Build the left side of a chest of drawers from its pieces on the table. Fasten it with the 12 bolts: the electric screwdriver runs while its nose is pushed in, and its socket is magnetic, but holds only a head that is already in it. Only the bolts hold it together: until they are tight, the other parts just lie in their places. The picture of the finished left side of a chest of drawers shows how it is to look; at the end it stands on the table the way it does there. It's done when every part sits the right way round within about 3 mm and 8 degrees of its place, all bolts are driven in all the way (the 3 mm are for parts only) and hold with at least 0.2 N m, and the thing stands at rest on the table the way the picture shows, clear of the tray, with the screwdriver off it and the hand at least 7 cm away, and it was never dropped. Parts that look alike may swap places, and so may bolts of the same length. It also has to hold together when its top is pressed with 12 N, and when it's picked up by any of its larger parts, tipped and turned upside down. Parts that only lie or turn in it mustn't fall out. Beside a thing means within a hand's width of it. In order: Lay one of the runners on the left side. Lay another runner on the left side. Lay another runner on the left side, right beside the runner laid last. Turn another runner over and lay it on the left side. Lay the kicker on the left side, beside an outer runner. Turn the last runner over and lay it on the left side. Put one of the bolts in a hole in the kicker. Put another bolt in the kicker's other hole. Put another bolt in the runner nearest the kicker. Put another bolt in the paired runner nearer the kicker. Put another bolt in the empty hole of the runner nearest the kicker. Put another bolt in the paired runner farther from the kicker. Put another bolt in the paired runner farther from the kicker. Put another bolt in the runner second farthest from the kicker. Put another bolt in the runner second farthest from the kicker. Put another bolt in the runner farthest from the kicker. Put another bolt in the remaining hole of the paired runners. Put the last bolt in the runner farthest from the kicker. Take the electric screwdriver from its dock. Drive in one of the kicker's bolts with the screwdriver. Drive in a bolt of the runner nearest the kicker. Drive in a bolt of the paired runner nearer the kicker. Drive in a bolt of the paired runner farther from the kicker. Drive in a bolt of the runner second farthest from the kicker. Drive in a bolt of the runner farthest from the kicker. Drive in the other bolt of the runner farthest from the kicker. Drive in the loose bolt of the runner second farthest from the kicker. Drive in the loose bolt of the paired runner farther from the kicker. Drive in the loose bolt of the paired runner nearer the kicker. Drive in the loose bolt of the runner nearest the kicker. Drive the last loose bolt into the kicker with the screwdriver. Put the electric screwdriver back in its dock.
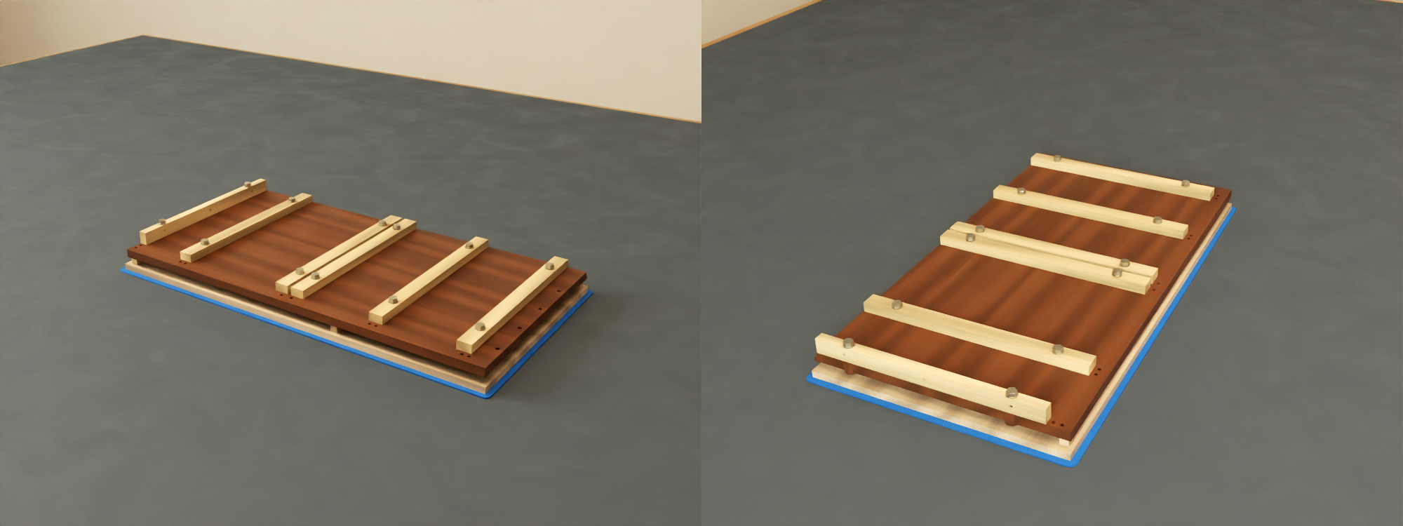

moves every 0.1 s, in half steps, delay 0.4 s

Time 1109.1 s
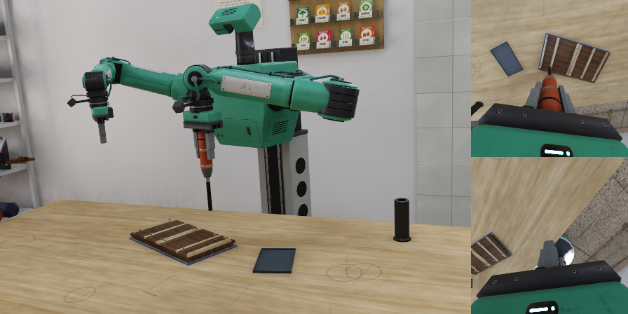C511 R377566697500600500465500594000e370503789 L476566590500600501429499571034e567532582

hold
hold
hold
hold
hold
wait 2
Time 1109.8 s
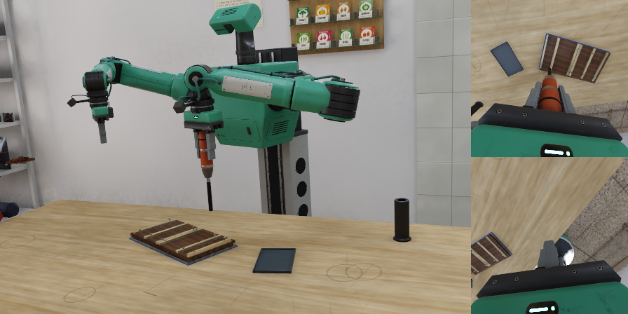C511 R377566696500600500465500594000e370503789 L476566590500600501429499571034e567532582

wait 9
L497496508500496500500
L487496520500488500500
L475496532500480500500
L466498545500472500500
L462502554500466500500
L460506555500464500500
L460506555500464500500
L460506555500464500500
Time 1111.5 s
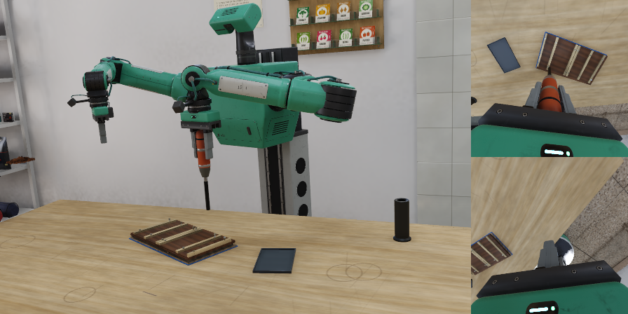C511 R377566696500600500465500594000e370503789 L473566593500600501423499564034e563532581

L458508556500464500500e441498502
L458508556500464500500
L460508555500464500500
L463510556500464500500
L462510554500464500500
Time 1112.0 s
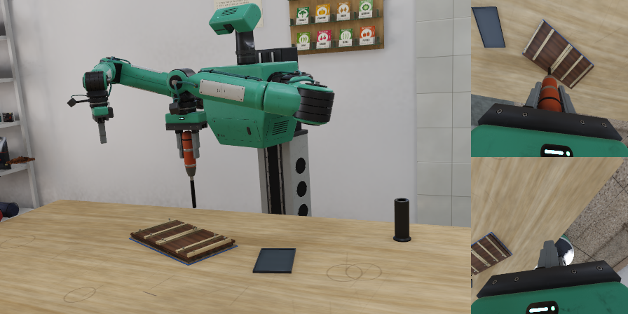C511 R377566696500600500465500594000e370503789 L463568607500600501407500538034e549533581

L460510555501464502500
L460510555501464502500
L462510554500464500500e439500516
Re500502496 L464510551500466500500
L473508540500474500500
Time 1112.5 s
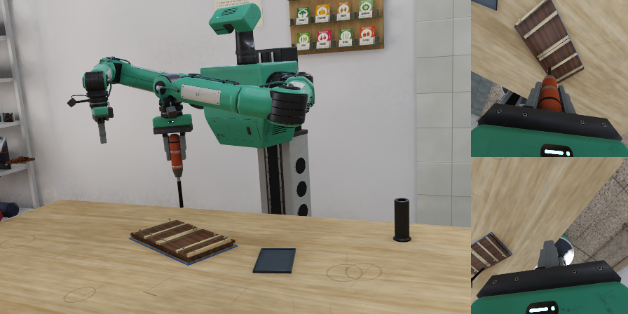C511 R377566696500600500465500594000e370503789 L451571622501600501400501504034e532533583

L485504525501484502500
L496504511
hold
L503496501500500500500
hold
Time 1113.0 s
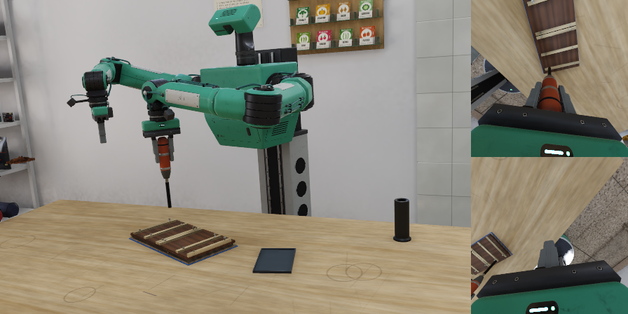C511 R377566696500600500465500594000e370503789 L440575636500600501404501471034e517533587

hold
L504498498
hold
hold
L503496501
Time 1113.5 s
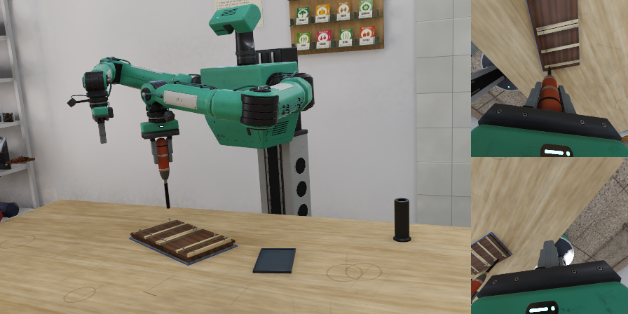C511 R377566696500600500465500594000e370503789 L438576638500600501406501466034e515534588

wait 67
L503504501
L501518502
L502528504
L500530504
L502524504
L503514501
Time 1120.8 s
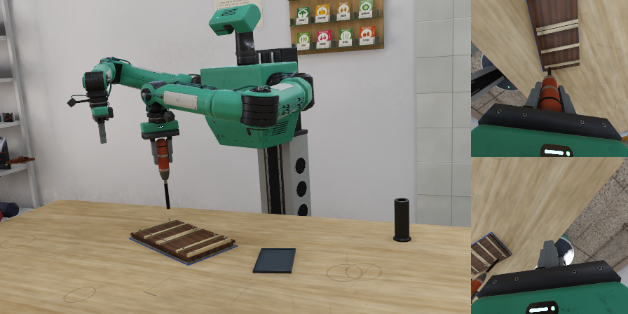C511 R377566696500600500465500594000e370503789 L438577638500600501406501466034e516534588

L503504501
L504502503
hold
L504500503
hold
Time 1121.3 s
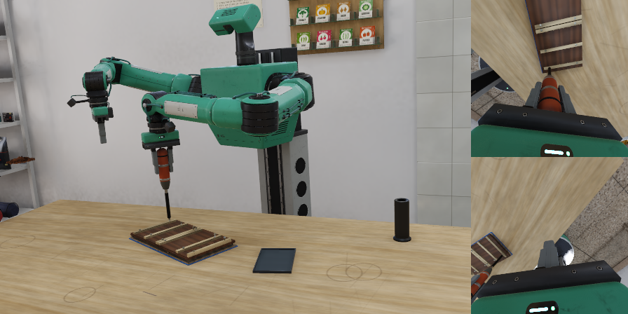C511 R377566696500600500465500594000e370503789 L438584639500600501406501466034e515538588

hold
hold
hold
hold
hold
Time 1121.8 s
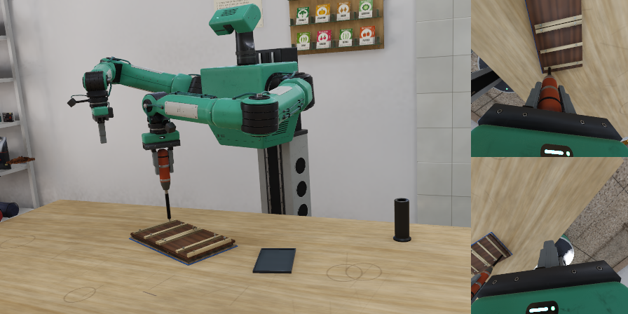C511 R377566696500600500465500594000e370503789 L438585639500600500406500466034e515538588

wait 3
L501502502
hold
L503504501
hold
L503504501
hold
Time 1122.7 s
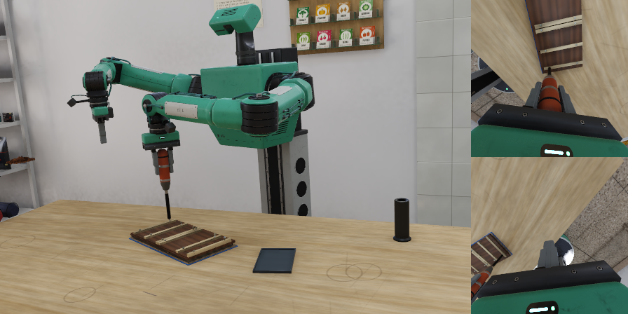C511 R377566696500600500465500594000e370503789 L438585639500600500406500466034e515538588

L503504501
L503506501
L503504501
hold
L503504501
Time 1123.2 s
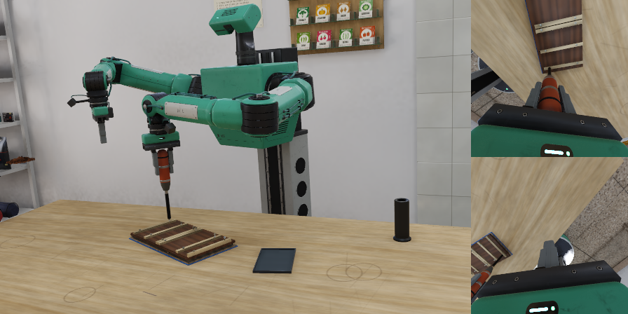C511 R377566696500600500465500594000e370503789 L438586639500600501406500466034e515539588

hold
hold
L502506499
hold
hold
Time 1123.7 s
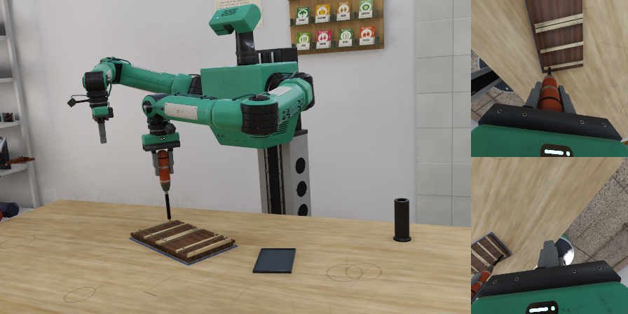C511 R377566696500600500465500594000e370503789 L438586640500600501406501466034e515539588

hold
hold
L504506500
hold
hold
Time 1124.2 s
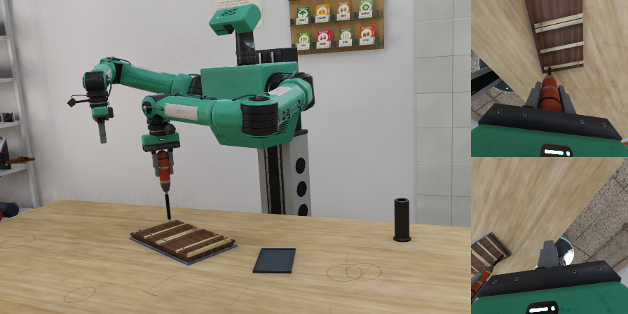C511 R377566696500600500465500594000e370503789 L438586639500600501406501466034e515539588

hold
hold
hold
L503506501
hold
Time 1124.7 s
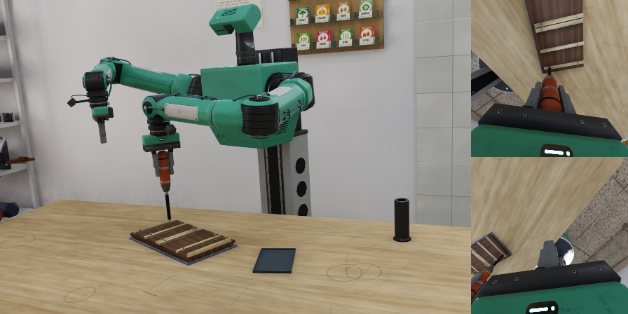C511 R377566696500600500465500594000e370503789 L438586640500600501406500466034e515539588

hold
hold
hold
hold
L502506499
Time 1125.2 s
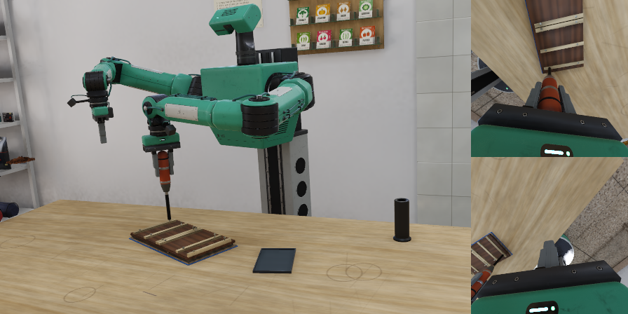C511 R377566696500600500465500594000e370503789 L438587640500600501406500466034e515540588

hold
hold
hold
hold
hold
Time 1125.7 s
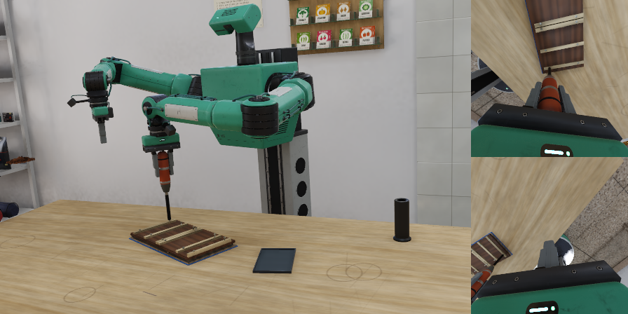C511 R377566696500600500465500594000e370503789 L438587640500600501406501466034e515540588

hold
Le491644531
hold
hold
L504504498
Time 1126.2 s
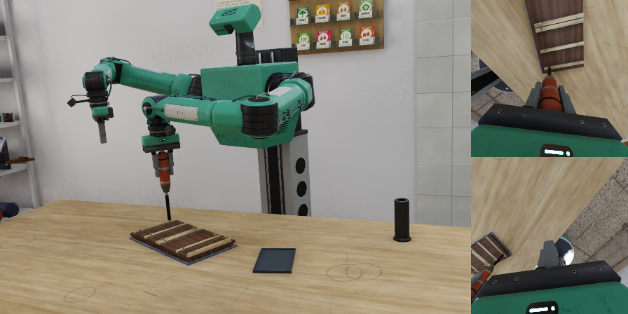C511 R377566696500600500465500594000e370503789 L438587640500600501406501466034e515540588

hold
hold
L503506501
hold
hold
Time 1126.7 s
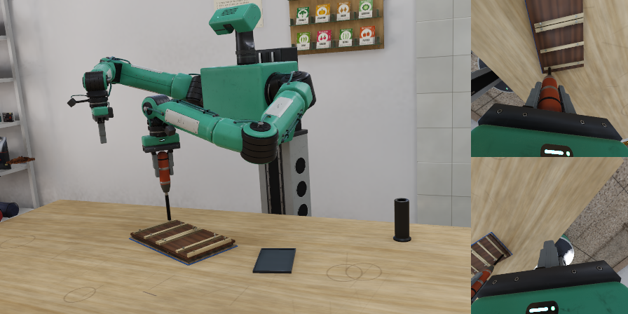C511 R377566696500600500465500594000e370502789 L438587639500600501406501466034e514557592

hold
hold
L502506499
hold
hold
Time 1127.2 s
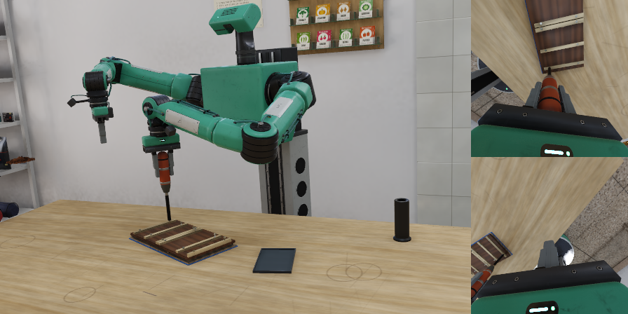C511 R377566696500600500465500594000e370502789 L438587640500600501406500466034e514557592

hold
hold
L503506501
hold
hold
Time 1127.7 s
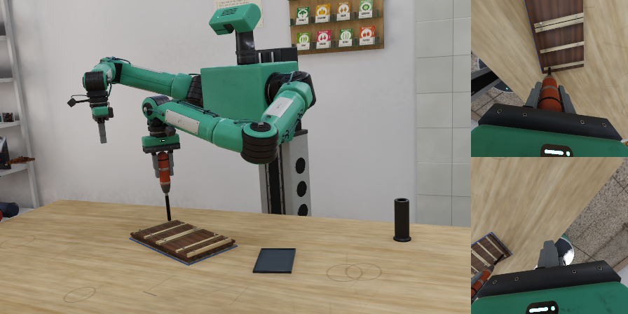C511 R377566696500600500465500594000e370502789 L438587639500600501406501466034e514558592

hold
hold
L503506501
hold
hold
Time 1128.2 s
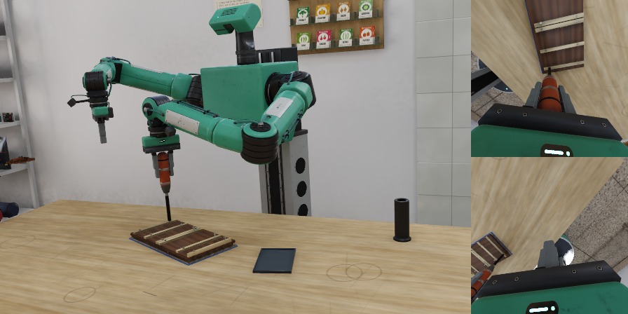C511 R377566696500600500465500594000e370502789 L438588640500600501406501466034e514558592

hold
hold
hold
L503506501
hold
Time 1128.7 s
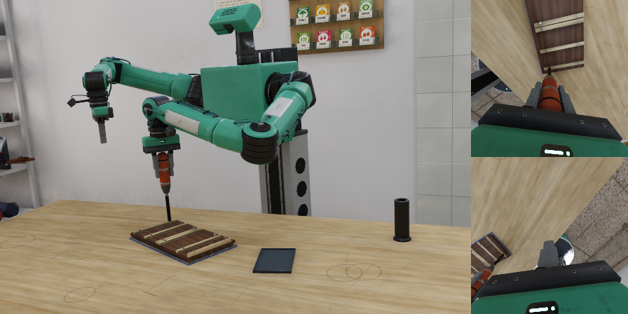C511 R377566696500600500465500594000e370502789 L438588640500600501406501466034e514558592

hold
hold
L502506499
hold
hold
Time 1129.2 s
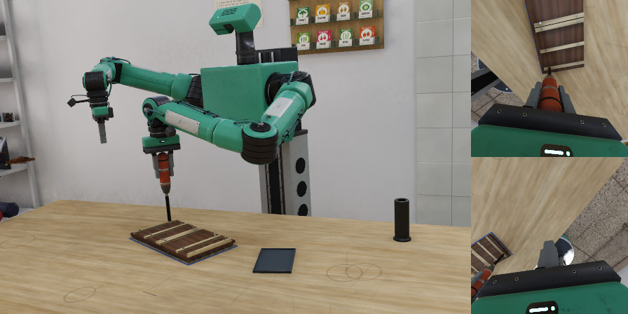C511 R377566696500600500465500594000e370502789 L438588640500600501406500466034e514558592

hold
hold
hold
hold
hold
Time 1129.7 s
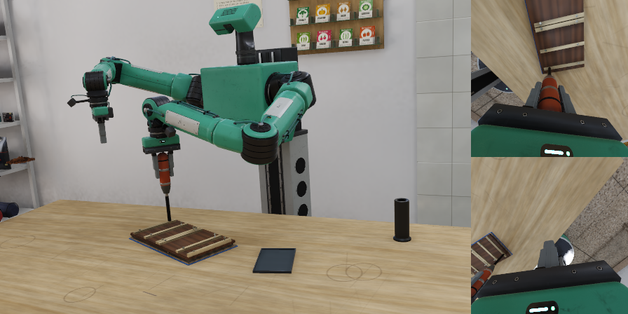C511 R377566696500600500465500594000e370502789 L438588640500600501406501466034e514558592

hold
hold
Le488608548
hold
hold
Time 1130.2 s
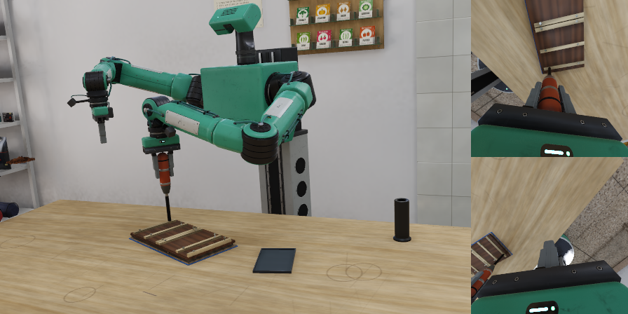C511 R377566696500600500465500594000e370502789 L438588640500600501406501466034e514558592

hold
L503506501
hold
hold
hold
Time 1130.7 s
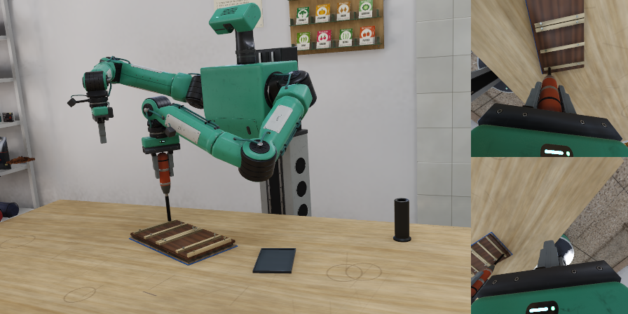C511 R377566696500600500465500594000e370502789 L438588639500600501406501465034e512571598

hold
hold
hold
L503500501
L503486501e501476488
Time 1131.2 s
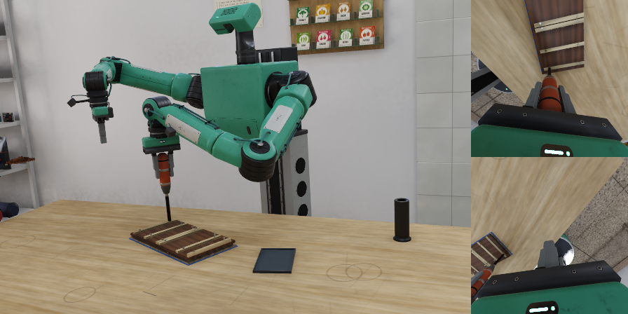C511 R377566696500600500465500594000e370502789 L438588640500600501406501466034e512571598

L506468495e504450476
L518452482e517430465
L531444467e537416458
L545456451498500501500e561412452
L549472445e573416458
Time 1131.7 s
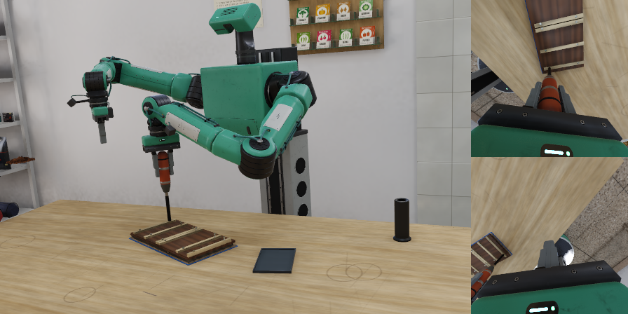C511 R377566696500600500465500594000e370502789 L438586639500600501406501466034e512569597

L541484456e559436471
L524492473e539458483
L510498488
L504494498
hold
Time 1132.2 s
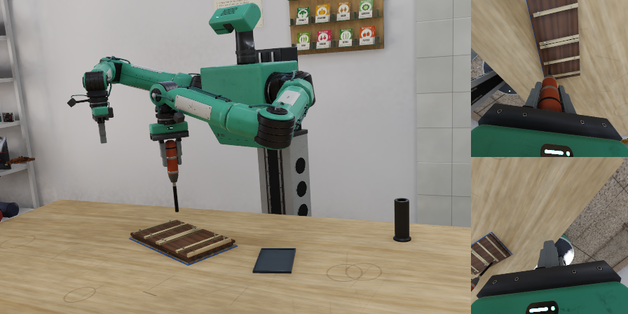C511 R377565696500600500465500594000e370502789 L447576628500600500406500466034e525547586

hold
hold
hold
hold
hold
hold
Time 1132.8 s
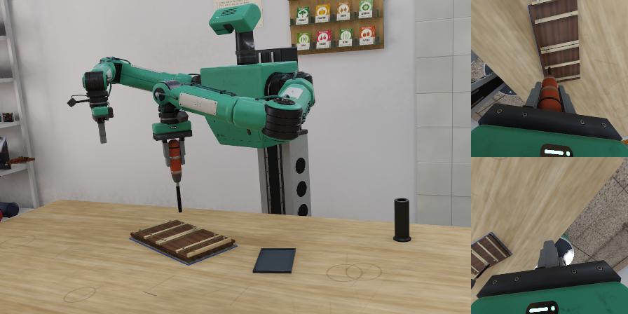C511 R377566696500600500465500594000e370502789 L449576626500600500406500466034e530542584

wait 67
L503498501
L502510504e502492499
L501526506e504484498
L501532506
L500530504
L502520504
L503508501
L503504501
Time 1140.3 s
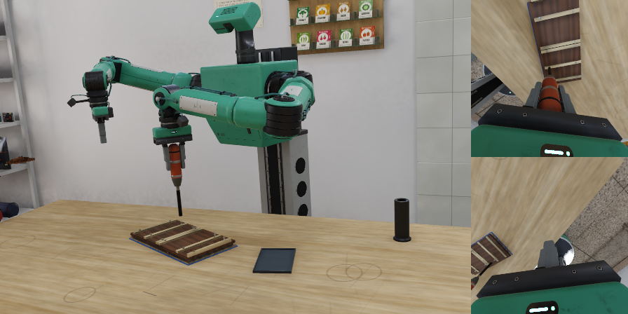C511 R377566696500600500465500594000e370502789 L449580627500600500406500466034e530540584

hold
L501500502
hold
L503500501
hold
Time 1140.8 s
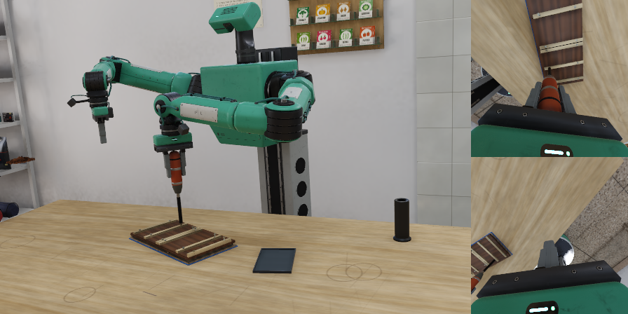C511 R377566696500600500465500594000e370502789 L449585627500600500406500466034e531543584

hold
hold
hold
hold
hold
hold
